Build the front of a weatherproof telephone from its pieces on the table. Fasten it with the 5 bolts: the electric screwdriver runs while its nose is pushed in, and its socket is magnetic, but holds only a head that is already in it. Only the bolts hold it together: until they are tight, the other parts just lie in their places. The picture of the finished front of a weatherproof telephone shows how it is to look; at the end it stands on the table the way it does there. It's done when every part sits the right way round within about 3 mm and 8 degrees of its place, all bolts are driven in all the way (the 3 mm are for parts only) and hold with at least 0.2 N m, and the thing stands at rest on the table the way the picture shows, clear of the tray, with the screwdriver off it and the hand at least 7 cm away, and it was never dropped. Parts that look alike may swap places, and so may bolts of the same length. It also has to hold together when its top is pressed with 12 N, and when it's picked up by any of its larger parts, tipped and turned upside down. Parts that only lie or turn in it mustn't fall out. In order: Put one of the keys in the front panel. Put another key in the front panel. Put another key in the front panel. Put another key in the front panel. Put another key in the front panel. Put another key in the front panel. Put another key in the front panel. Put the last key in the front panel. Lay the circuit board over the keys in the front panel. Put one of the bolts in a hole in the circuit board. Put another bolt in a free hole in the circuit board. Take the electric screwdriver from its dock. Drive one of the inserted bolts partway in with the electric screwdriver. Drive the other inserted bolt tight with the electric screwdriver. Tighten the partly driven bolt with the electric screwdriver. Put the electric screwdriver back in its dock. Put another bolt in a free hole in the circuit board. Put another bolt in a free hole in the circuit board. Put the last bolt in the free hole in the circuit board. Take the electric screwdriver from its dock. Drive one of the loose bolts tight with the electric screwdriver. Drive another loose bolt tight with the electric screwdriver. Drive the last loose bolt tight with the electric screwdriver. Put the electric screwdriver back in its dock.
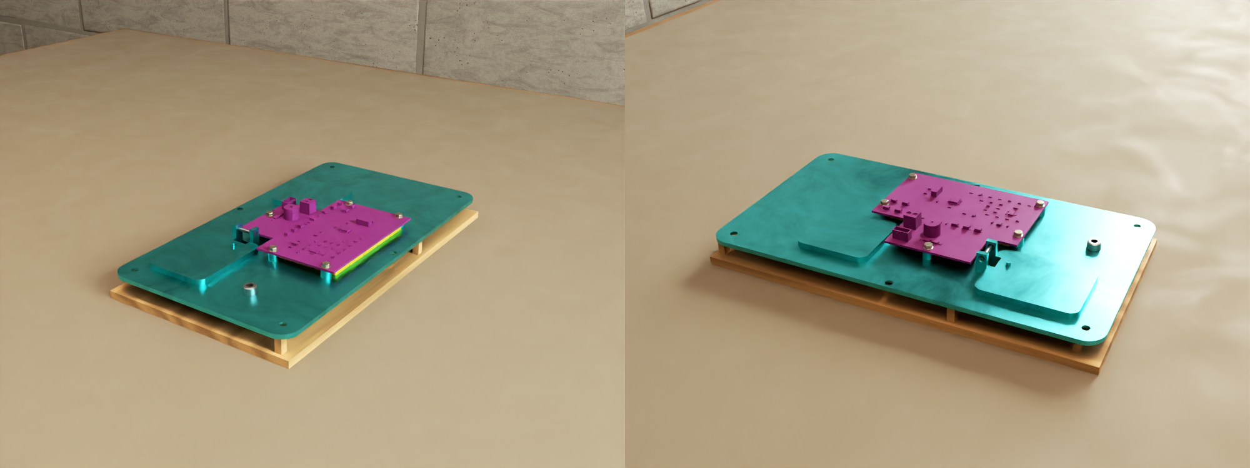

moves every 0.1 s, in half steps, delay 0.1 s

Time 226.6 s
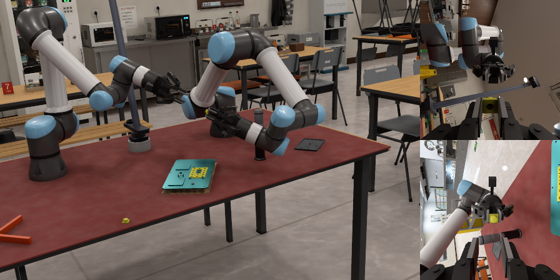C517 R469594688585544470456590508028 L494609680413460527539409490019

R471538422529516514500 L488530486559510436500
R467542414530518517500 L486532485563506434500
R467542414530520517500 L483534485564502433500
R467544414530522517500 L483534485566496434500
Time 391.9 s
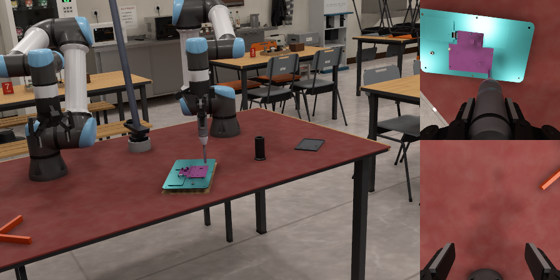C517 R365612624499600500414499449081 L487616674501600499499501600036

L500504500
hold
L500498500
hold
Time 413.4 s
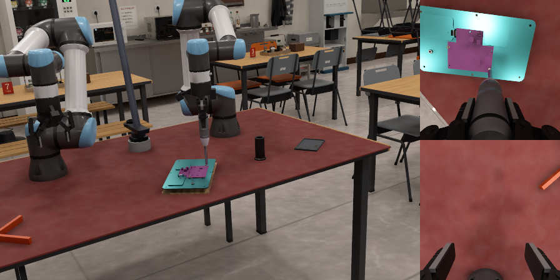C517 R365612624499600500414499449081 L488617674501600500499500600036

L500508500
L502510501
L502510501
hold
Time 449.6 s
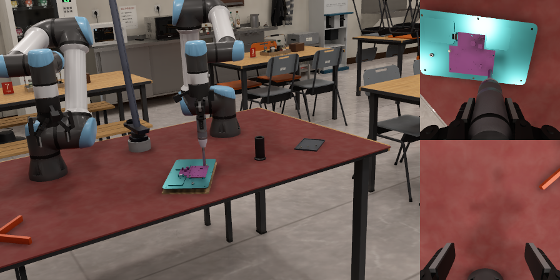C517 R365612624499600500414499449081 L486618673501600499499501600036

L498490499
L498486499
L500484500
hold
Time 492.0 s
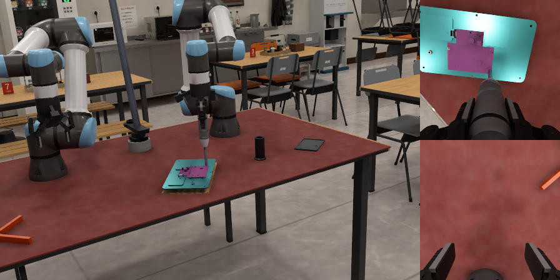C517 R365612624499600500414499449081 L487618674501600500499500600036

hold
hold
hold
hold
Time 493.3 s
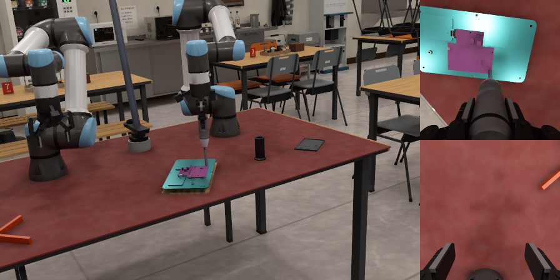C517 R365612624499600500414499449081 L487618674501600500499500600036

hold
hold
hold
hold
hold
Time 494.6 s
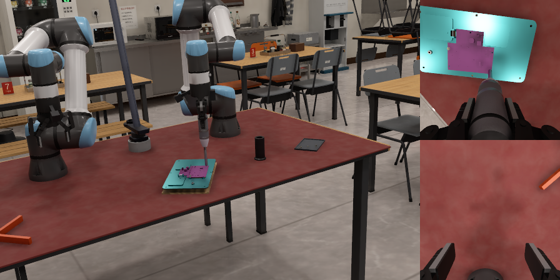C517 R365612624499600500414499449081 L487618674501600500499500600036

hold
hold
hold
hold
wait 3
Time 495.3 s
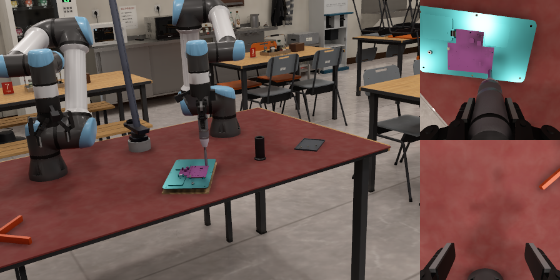C517 R365612624499600500414499449081 L487618674501600500499500600036

hold
hold
hold
hold
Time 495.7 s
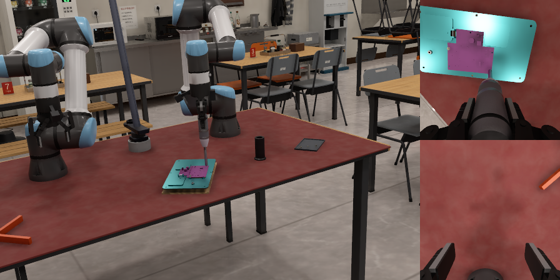C517 R365612624499600500414499449081 L487618674501600500499500600036

hold
hold
hold
hold
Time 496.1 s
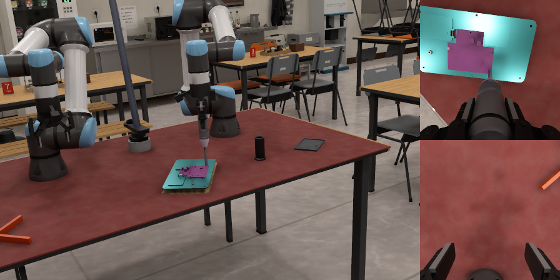C517 R365612624499600500414499449081 L487618674501600500499500600036

hold
hold
hold
hold
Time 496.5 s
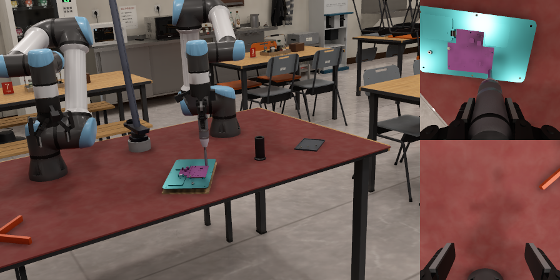C517 R365612624499600500414499449081 L487618674501600500499500600036

hold
hold
hold
hold
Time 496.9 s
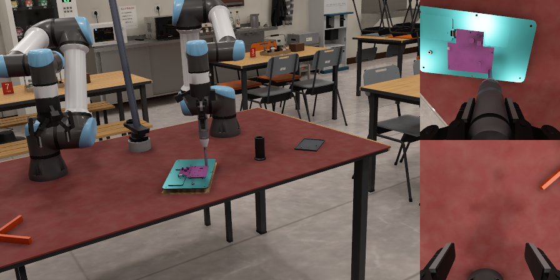C517 R365612624499600500414499449081 L487618674501600500499500600036

hold
hold
hold
hold
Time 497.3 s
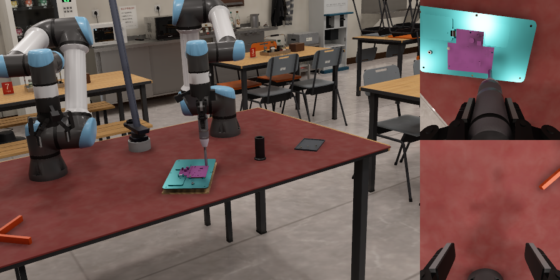C517 R365612624499600500414499449081 L487618674501600500499500600036

hold
hold
hold
hold
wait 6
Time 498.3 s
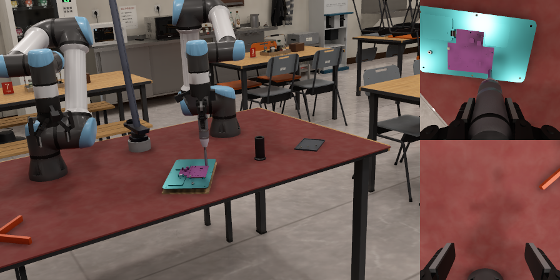C517 R365612624499600500414499449081 L487618674501600500499500600036

hold
hold
hold
hold
L500494500
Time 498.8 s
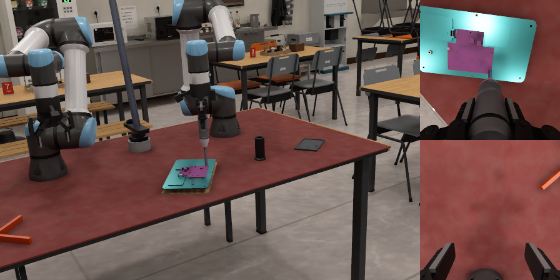C517 R365612624499600500414499449081 L487618674501600500499500600036

L500482500
L496470495
L485468479
L475476459
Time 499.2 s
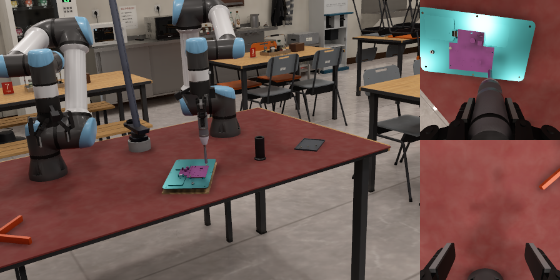C517 R365612624499600500414499449081 L487615674501600500499500600036

L462488440
L454498427
L454502427
L460500436
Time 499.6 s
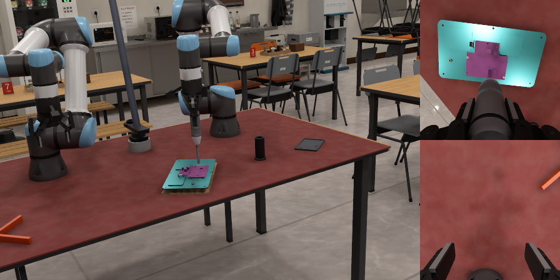C517 R365612624499600500414499449081 L479612662502600500499500600036

L468498449
L476498465
L483498475
L491500486
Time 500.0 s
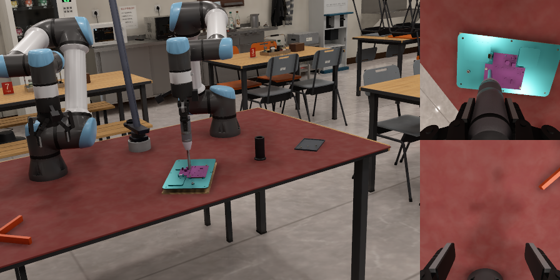C517 R365612624499600500414499449081 L472613650501600500499500600036

L496498495
hold
hold
hold
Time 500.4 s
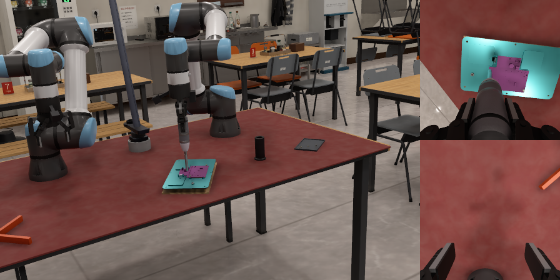C517 R365612624499600500414499449081 L471613648501600500499500600036

hold
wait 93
L507500500499500502500
L517506500499500509500
L523508502498500513500
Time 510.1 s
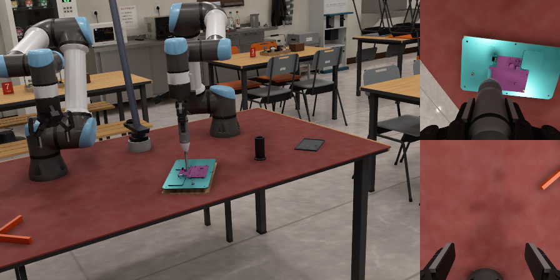C517 R365612624499600500414499449081 L471613648501600499499501600036

L528510503499500514500
L526508502499500514500
L526510502499500514500
L520506503499500512500
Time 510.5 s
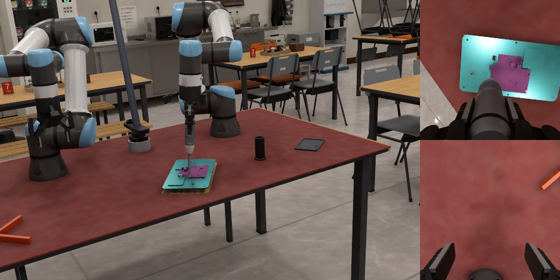C517 R365612624499600500414499449081 L477616649490600499499501600036

L516504502500500507500
L510502500499500504500
hold
hold
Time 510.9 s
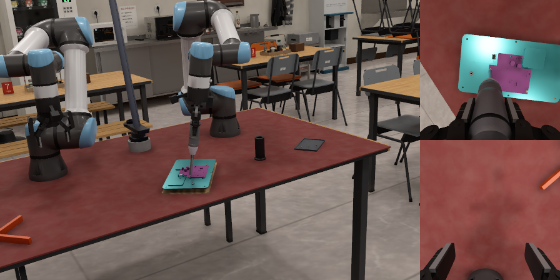C517 R365612624499600500414499449081 L480617649484599498499502600036

hold
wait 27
L499500502
L497500500
L497500500
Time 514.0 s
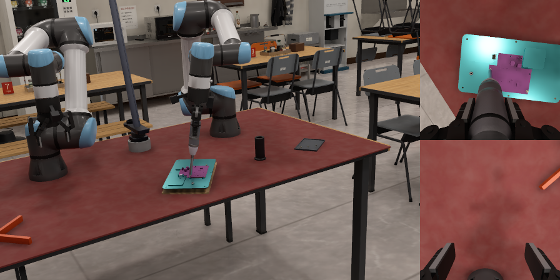C517 R365612624499600500414499449081 L480617649484599498499502600036

hold
L500500500
L500502500
hold
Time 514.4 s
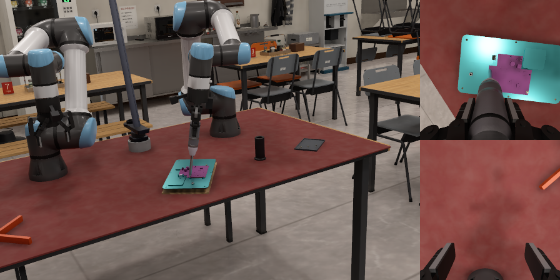C517 R365612624499600500414499449081 L480618649484599498499502600036

L498500499
L496498499500500497500
L493498500499500494500
L488496499501500491500
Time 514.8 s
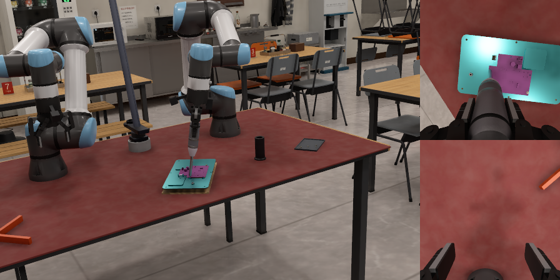C517 R365612624499600500414499449081 L480618649484599498499502600036

L486496499503500490500
L484496498501500488500
L483496500499500487500
L483498500501500488500
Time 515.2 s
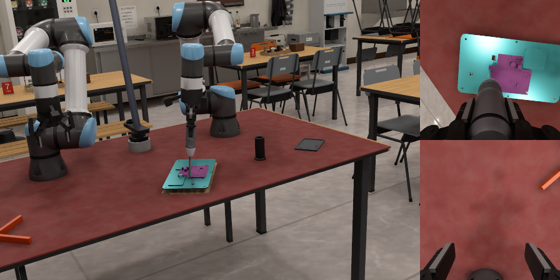C517 R365612624499600500414499449081 L477618649492600499499501600036

L484498498501500488500
L487498498501500491500
L491498499499500494500
hold
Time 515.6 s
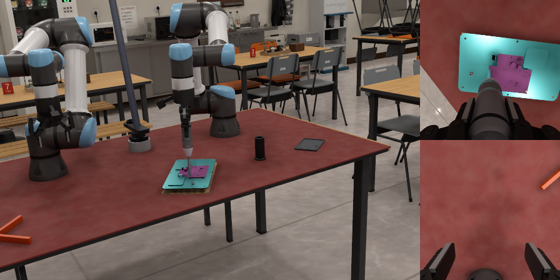C517 R365612624499600500414499449081 L473618649500600499499501600036

L497498500
L500500500500500500500
hold
hold
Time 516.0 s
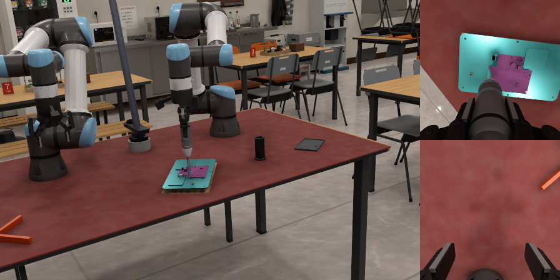C517 R365612624499600500414499449081 L473618649501600499499501600036

hold
hold
hold
hold
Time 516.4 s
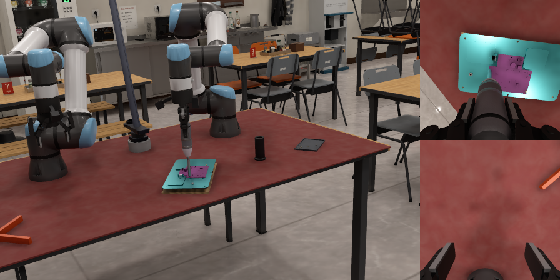C517 R365612624499600500414499449081 L473618649501600499499501600036

hold
hold
hold
hold
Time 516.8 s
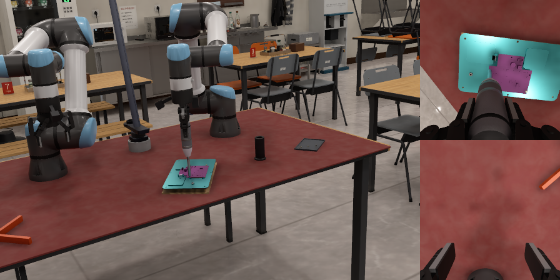C517 R365612624499600500414499449081 L473618649501600499499501600036

hold
hold
hold
hold
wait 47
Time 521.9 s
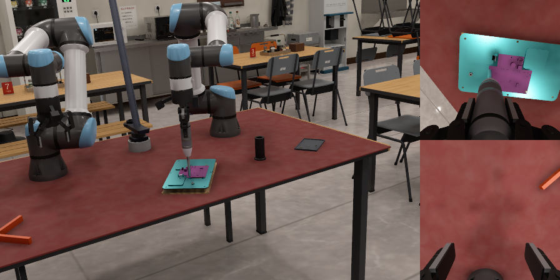C517 R365612624499600500414499449081 L473618649501600499499501600036

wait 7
L500502500
L500504500
L500506500
L500508500
hold
L500508500
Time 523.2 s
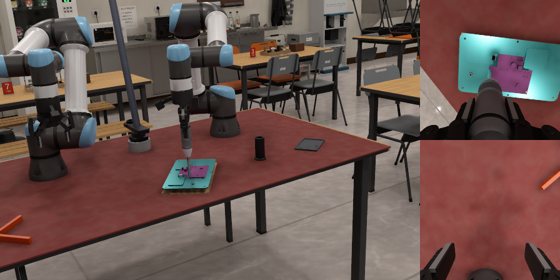C517 R365612624499600500414499449081 L473618649501600499499501600036

hold
hold
hold
hold
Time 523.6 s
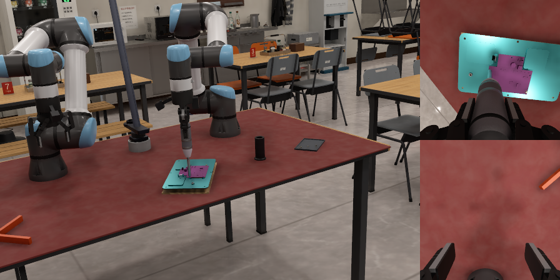C517 R365612624499600500414499449081 L473619649501600500499501600036

L500508500
hold
hold
hold
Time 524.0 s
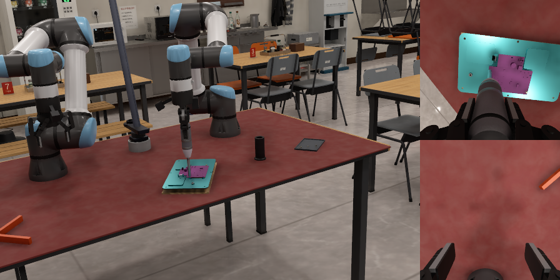C517 R365612624499600500414499449081 L473619649501600500499500600036

hold
hold
L500508500
hold
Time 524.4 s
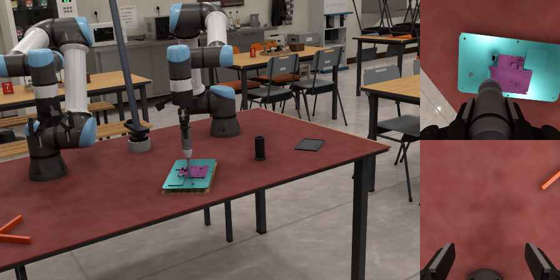C517 R365612624499600500414499449081 L473619649501600500499500600036

hold
hold
hold
hold
